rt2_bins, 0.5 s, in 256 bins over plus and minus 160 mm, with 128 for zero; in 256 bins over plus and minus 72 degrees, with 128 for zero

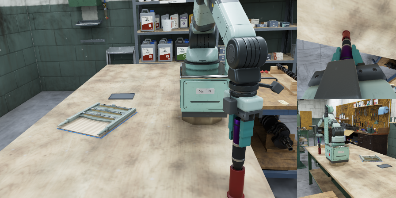R -62 562 944, 0 0 -100, 42 -91 0, 34. Camera 81 1213 1284, 13 -93 -33, -99 -12 -5

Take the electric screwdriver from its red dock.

0 132 126 193 128 128 129 255
